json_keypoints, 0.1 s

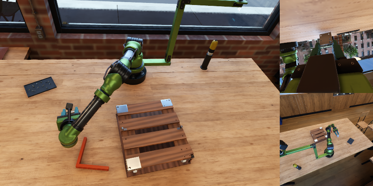R 297 -323 51, -88 -16 -45, 18 -98 0, 44. Camera 837 -120 778, -66 14 -74, 12 99 8
{"arm": {"points": [402.6, -304.1, 104.5, 291.2, -291.3, 50.9, 302.5, -354.5, 50.9]}}

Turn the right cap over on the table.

{"arm": {"points": [399.9, -305.1, 115.3, 298.1, -291.9, 45.9, 309.0, -352.9, 46.0]}}
